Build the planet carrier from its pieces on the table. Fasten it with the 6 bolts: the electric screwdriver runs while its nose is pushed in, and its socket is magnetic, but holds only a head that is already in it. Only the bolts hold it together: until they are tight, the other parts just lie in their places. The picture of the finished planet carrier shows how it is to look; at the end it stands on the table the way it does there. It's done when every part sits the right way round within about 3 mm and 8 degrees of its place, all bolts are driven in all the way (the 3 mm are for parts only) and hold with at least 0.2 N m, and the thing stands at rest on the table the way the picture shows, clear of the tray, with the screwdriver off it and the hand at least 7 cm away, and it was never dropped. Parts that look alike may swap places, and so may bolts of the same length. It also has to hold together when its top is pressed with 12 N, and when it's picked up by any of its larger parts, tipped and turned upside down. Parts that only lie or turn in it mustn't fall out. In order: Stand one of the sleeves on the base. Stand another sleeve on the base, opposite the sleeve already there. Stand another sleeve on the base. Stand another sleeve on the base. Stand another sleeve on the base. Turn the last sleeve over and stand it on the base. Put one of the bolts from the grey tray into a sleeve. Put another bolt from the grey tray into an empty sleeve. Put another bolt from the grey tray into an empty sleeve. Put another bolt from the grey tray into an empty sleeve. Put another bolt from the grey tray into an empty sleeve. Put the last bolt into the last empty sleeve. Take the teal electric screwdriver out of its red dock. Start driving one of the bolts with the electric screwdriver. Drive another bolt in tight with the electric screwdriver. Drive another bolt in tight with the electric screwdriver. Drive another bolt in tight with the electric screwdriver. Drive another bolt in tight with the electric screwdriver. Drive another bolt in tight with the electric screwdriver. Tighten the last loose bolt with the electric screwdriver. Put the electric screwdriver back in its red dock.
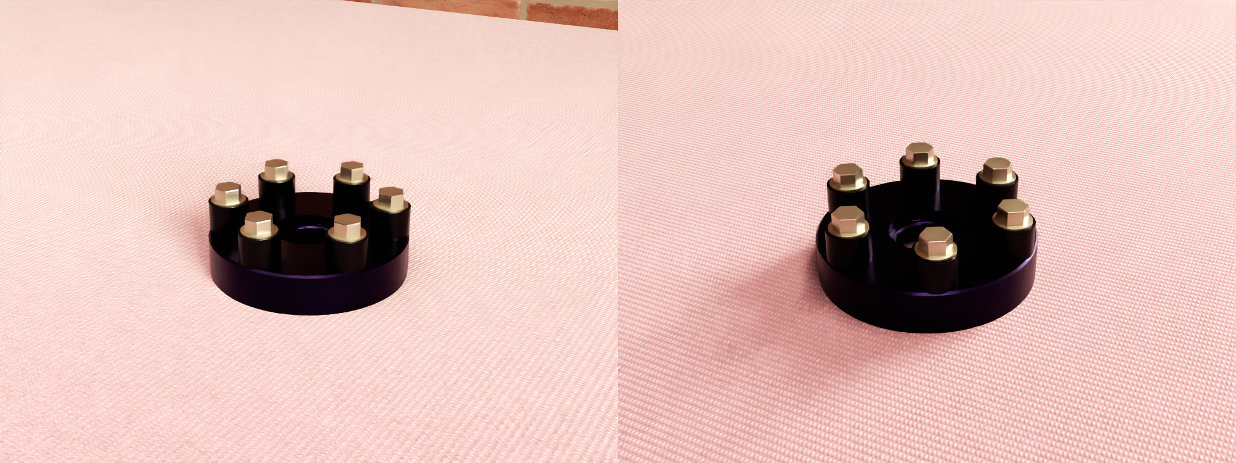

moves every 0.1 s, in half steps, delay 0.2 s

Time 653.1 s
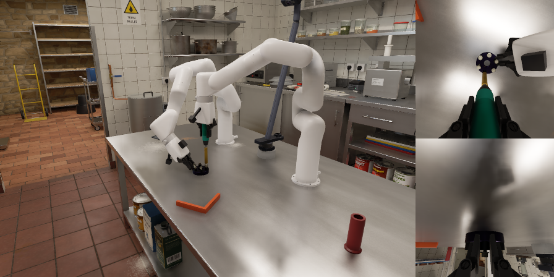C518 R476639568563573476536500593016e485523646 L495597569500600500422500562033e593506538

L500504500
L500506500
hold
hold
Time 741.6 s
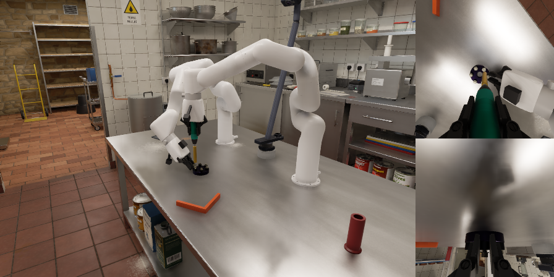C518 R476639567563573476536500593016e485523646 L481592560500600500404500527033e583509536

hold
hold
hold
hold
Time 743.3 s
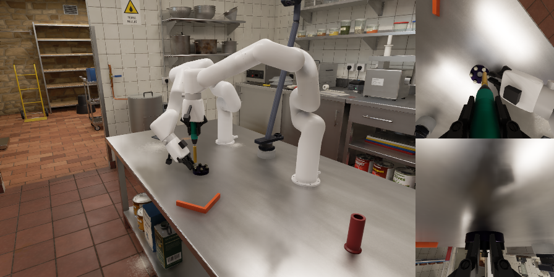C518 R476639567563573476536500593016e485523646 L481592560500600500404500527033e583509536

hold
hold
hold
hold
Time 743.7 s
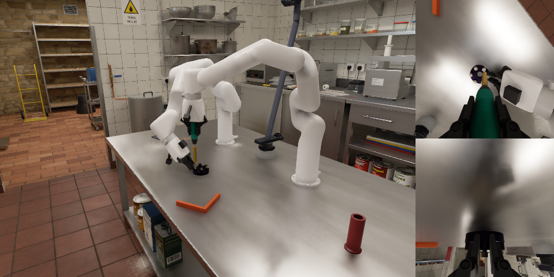C518 R476639567563573476536500593016e485523646 L481592560500600500404500527033e583509536

hold
hold
hold
hold
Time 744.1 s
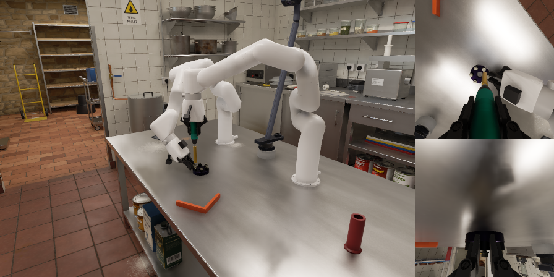C518 R476639567563573476536500593016e485523646 L481592560500600500404500527033e583509536

hold
hold
hold
hold
hold
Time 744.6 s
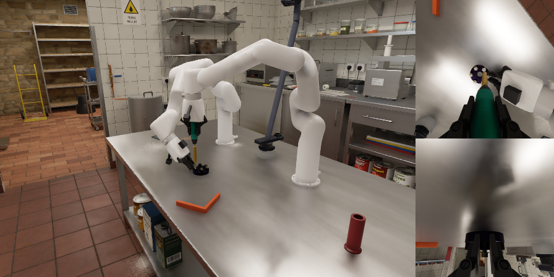C518 R476639567563573476536500593016e485523646 L481592560500600500404500527033e583509536

hold
hold
hold
hold
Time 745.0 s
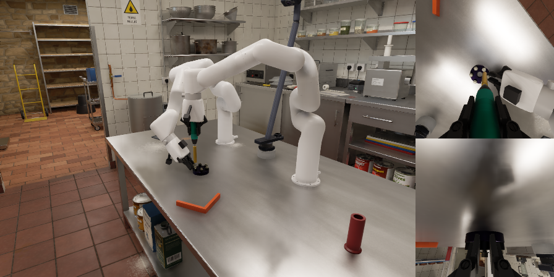C518 R476639567563573476536500593016e485523646 L481592560500600500404500527033e583509536

hold
hold
L501502496
L501506490
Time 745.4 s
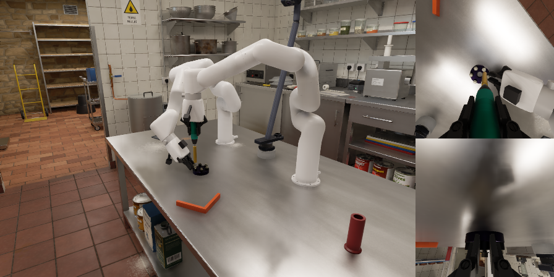C518 R476639567563573476536500593016e485523646 L481592560500600500404500527033e583509536

L502510486
L502510488
L501508496
L498506499
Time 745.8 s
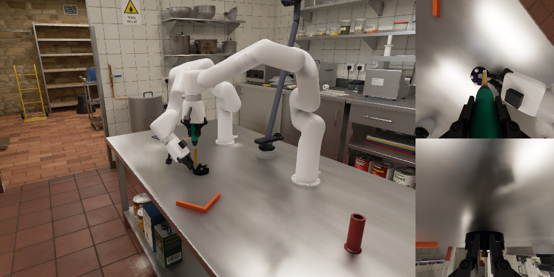C518 R476639567563573476536500593016e485523646 L482594558500600500404500527033e583509536

L500504500
L500504500
hold
hold
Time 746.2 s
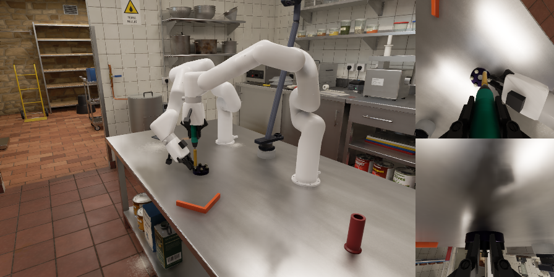C518 R476639567563573476536500593016e485523646 L482596558500600500404500527033e583509535

hold
hold
hold
hold
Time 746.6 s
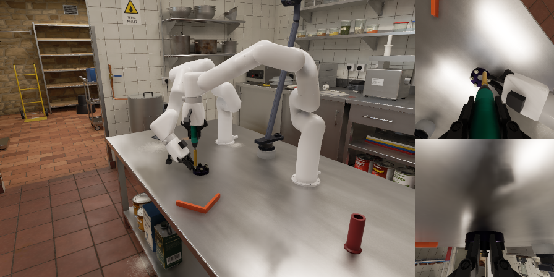C518 R476639567563573476536500593016e485523646 L482596558500600500404500527033e583509535

hold
hold
hold
hold
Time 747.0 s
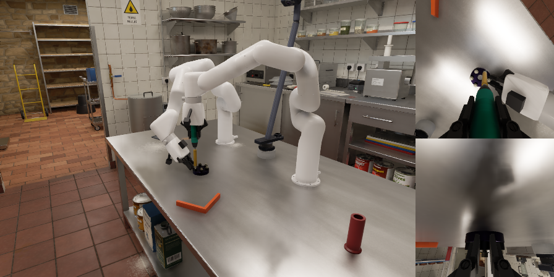C518 R476639567563573476536500593016e485523646 L482596558500600500404500527033e583509535

hold
hold
L499498502
hold
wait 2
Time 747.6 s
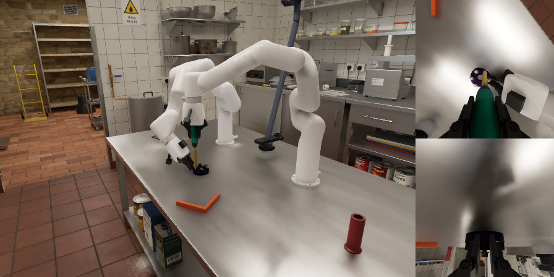C518 R476639567563573476536500593016e485523646 L482596558500600500404500527033e583509535

hold
hold
hold
hold
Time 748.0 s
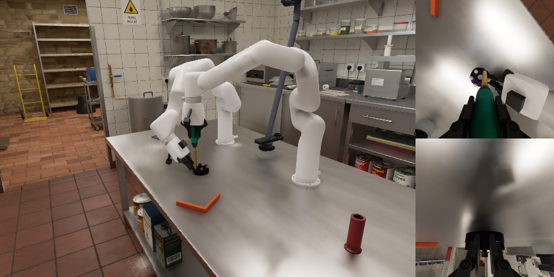C518 R476639567563573476536500593016e485523646 L482596558500600500404500527033e583509535

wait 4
L500500500
L500502500
L500504500
L500504500
L500504500
L500504500
L500504500
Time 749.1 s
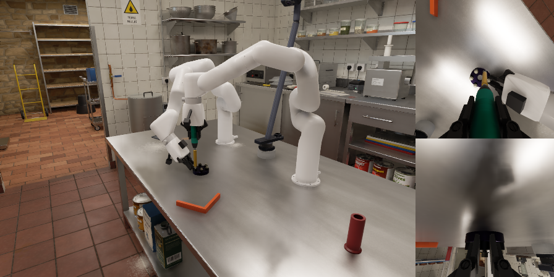C518 R476639567563573476536500593016e485523646 L482597558500600500404500527033e583509535

L500502500
L500502500
L500504500
L500506500
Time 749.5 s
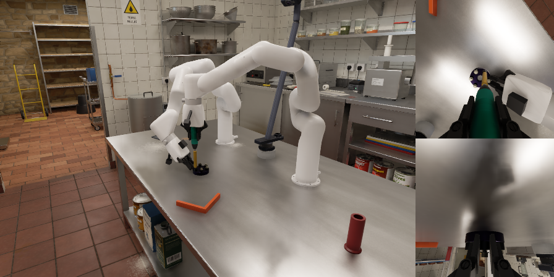C518 R476639567563573476536500593016e485523646 L482598558500600500404500527033e583509535

hold
hold
L502504501
hold
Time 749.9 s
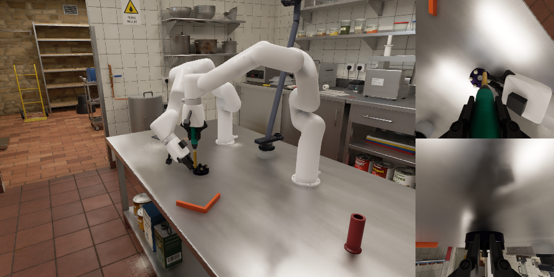C518 R476639567563573476536500593016e485523646 L481598558500600500404500527033e582509535

hold
hold
hold
hold
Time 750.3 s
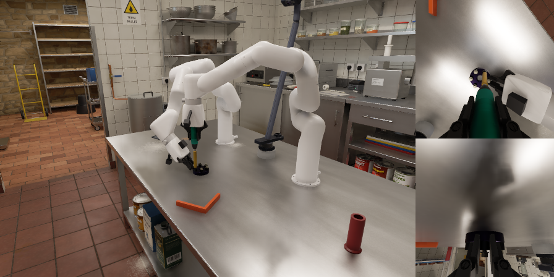C518 R476639567563573476536500593016e485523646 L481598558500600500404500527033e582509535

hold
hold
hold
hold
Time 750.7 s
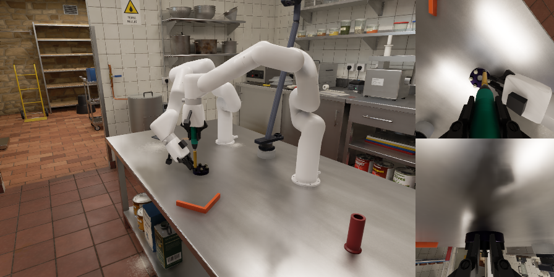C518 R476639567563573476536500593016e485523646 L481598558500600500404500527033e582509535

hold
hold
hold
hold
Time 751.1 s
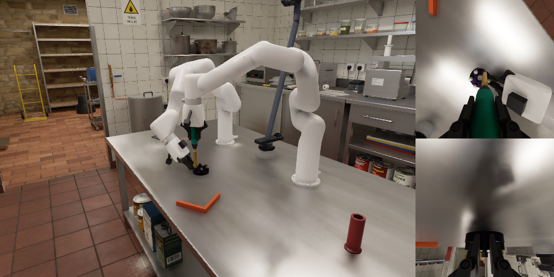C518 R476639567563573476536500593016e485523646 L481598558500600500404500527033e582509535

L500504500
L500502500
L498500499
hold
L500500500
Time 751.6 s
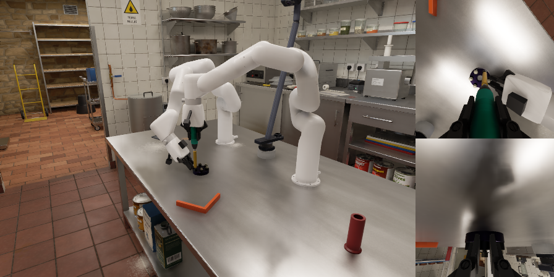C518 R476639567563573476536500593016e485523646 L481598558500600500404500527033e582509535

L502502501
L502504499
L502504499
L502506499
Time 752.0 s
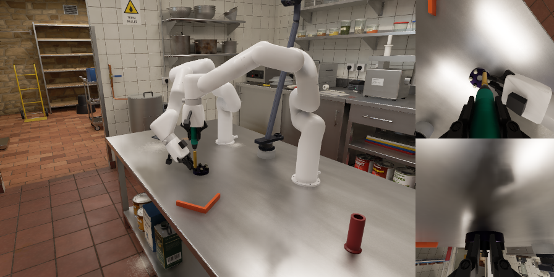C518 R476639567563573476536500593016e485523646 L481598558500600500404500527033e582509535

L502508499
hold
L502510499
hold
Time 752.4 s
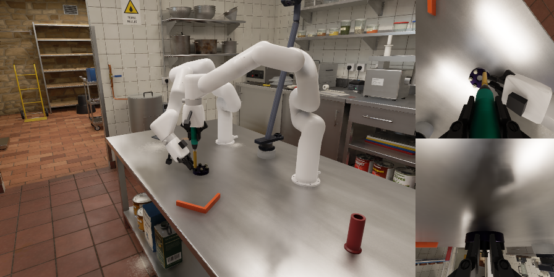C518 R476639567563573476536500593016e485523646 L481598558500600501404500527033e583509535

L502510499
hold
L502510499
hold
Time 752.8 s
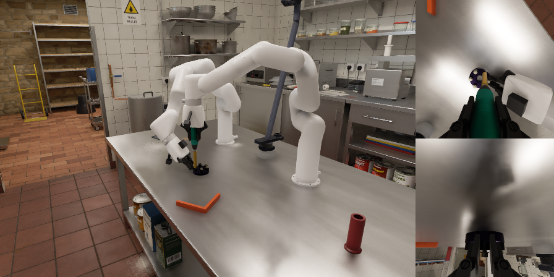C518 R476639567563573476536500593016e485523646 L481599558500600501404500527033e583509535

hold
hold
hold
hold
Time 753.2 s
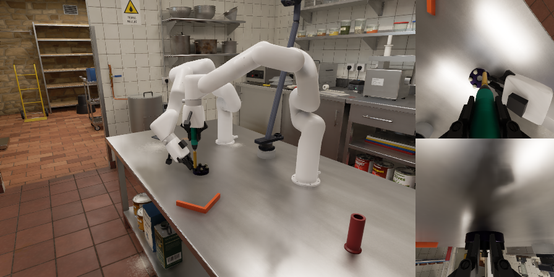C518 R476639567563573476536500593016e485523646 L481599558500600501404499527033e583509535

L502510499
hold
hold
L503512497
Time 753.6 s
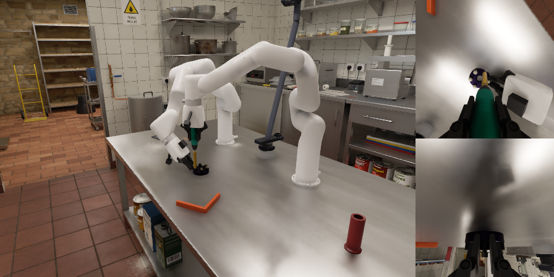C518 R476639567563573476536500593016e485523646 L481599558500600501404499527033e582509535

hold
L504512499
hold
hold
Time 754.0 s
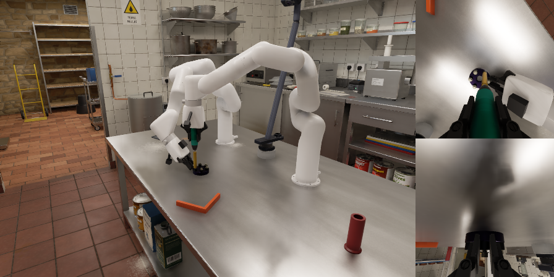C518 R476639567563573476536500593016e485523646 L481599558500600501404499527033e582509535

L502510499
hold
L502512499
hold
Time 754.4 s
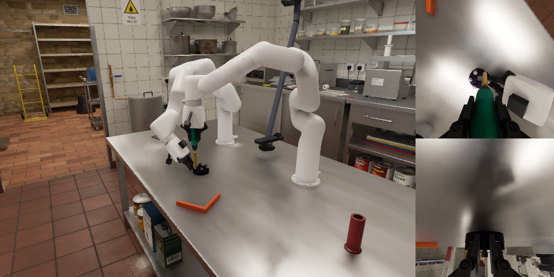C518 R476639567563573476536500593016e485523646 L482599558499600501404499527033e583509535

hold
hold
L502512499
hold
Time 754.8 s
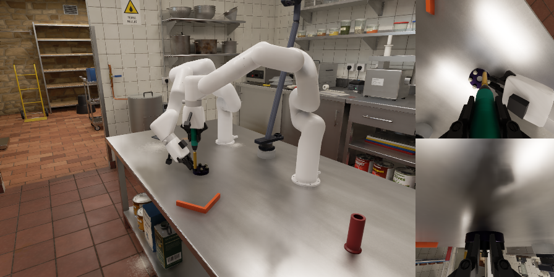C518 R476639567563573476536500593016e485523646 L481600558500600501404499527033e582509535

hold
hold
hold
L504510499
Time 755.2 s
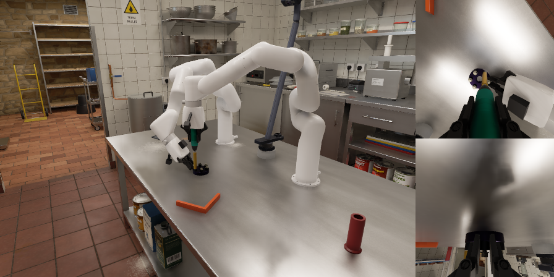C518 R476639567563573476536500593016e485523646 L481600558500600501404499527033e582509535

L504512499
hold
hold
hold
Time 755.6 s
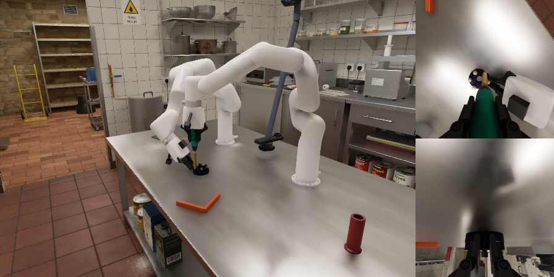C518 R476639568563573476536500593016e485523646 L481600558499600501404499527032e582509535

hold
hold
hold
hold
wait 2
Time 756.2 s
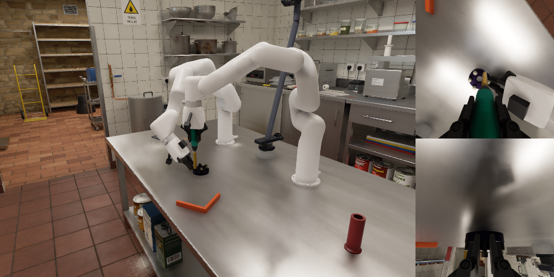C518 R476639568564573476536500593016e485523646 L481600558499600501404499527032e582509535

hold
hold
hold
hold
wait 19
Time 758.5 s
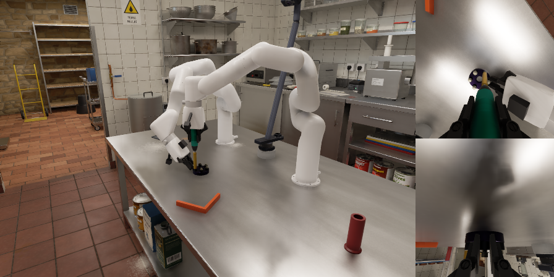C518 R476639568564573476536500593016e485523646 L481600558499600501404499527032e582509535

hold
hold
hold
hold
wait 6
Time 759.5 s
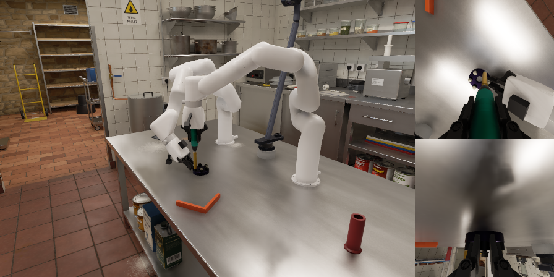C518 R476639568564573476536500593016e485523646 L481600558499600501404499527032e582509535

hold
hold
hold
hold
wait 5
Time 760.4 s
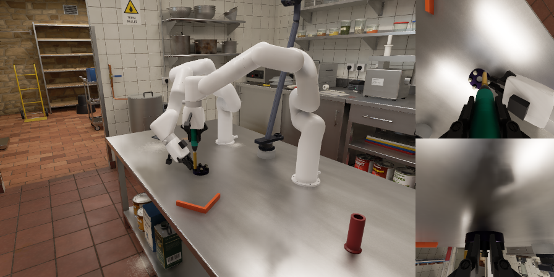C518 R476639568564573476536500593016e485523646 L481600558499600501404499527032e582509535

hold
hold
hold
hold
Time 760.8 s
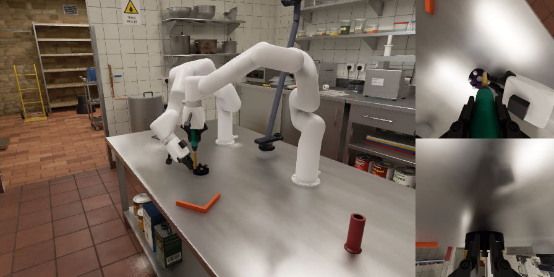C518 R476639568564573476536500593016e485523646 L481600558499600501404499527032e582509535

hold
hold
hold
hold
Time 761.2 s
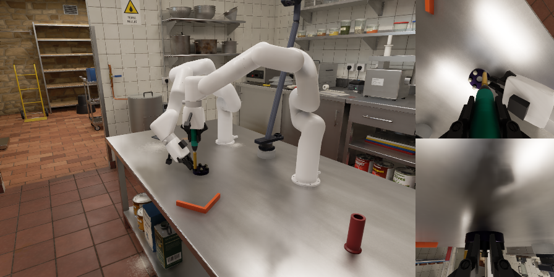C518 R476639568564573476536500593016e485523646 L481600558499600501404499527032e582509535

hold
hold
hold
hold
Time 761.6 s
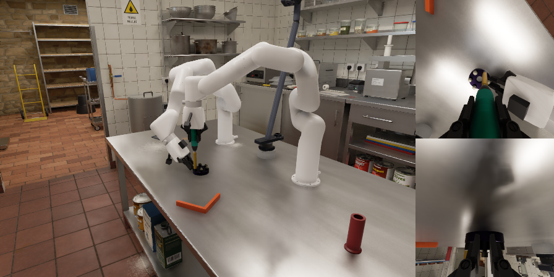C518 R476639568564573476536500593016e485523646 L481600558499600501404499527032e582509535

hold
hold
hold
hold
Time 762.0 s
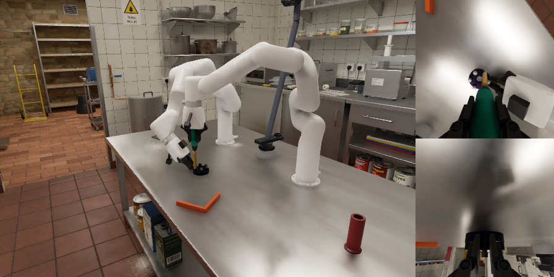C518 R476639568564573476536500593016e485523646 L481600558499600501404499527032e582509535

hold
hold
hold
hold
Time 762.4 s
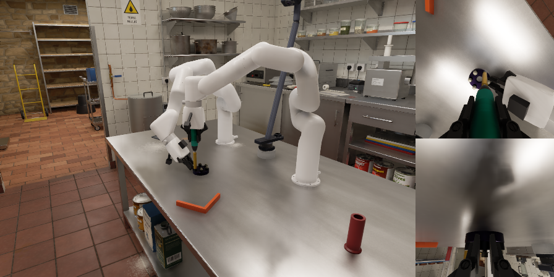C518 R476639568564573476536500593016e485523646 L481600558499600501404499527032e582509535

hold
hold
hold
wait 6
L502508499
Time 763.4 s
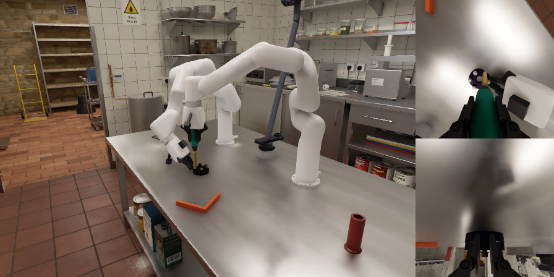C518 R476639568564573476536500593016e485523646 L481600558499600501404499527032e582509535

L501500498
L498490499
L498480499
L499466502498502499500
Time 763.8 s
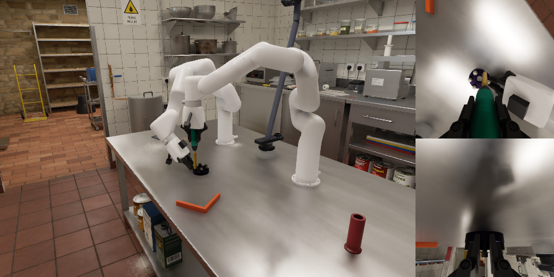C518 R476639568564573476536500593016e485523646 L481600558500600501404500527032e582509535

L499456510498510499500
L499466525500518500500
L498476535500526500500
L495476536500530500500
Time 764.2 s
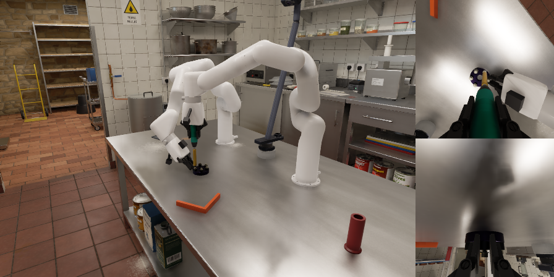C518 R476639567563573476536500593016e485523646 L481595558500600500404500529032e583509536

L497482530500526500500
L497488522502520501500
L499494510
L499496504
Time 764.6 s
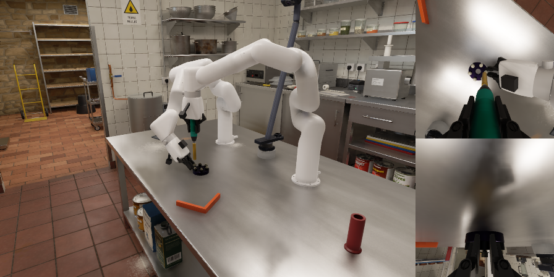C518 R476639567564573476536500593016e485523646 L481590565500600500412500547032e582509536

hold
hold
hold
hold
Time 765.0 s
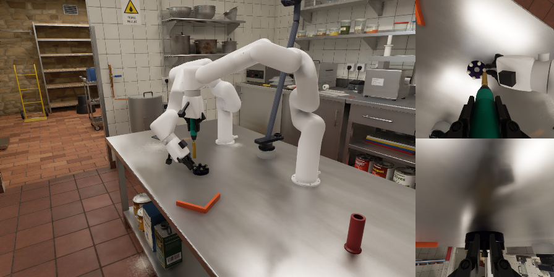C518 R476639567563573476536500593016e485523646 L480590567500600501414499551032e582509537

hold
hold
hold
hold
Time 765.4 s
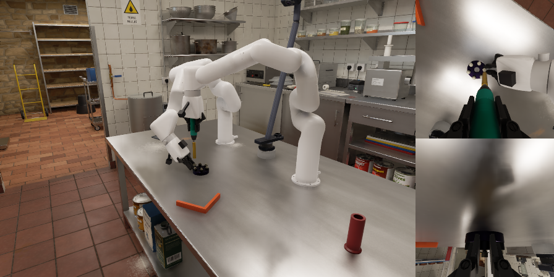C518 R476639568563573476536500593016e485523646 L480590567500600501414499551032e582509537

hold
hold
hold
hold
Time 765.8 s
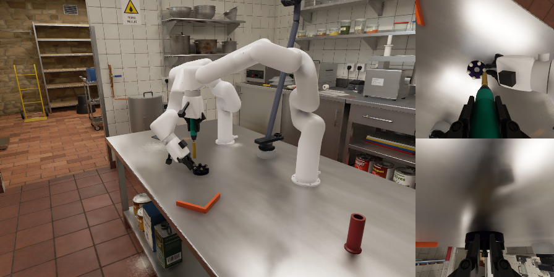C518 R476639568563573476536500593016e485523646 L480590567500600501414499551032e582509537

hold
hold
hold
hold
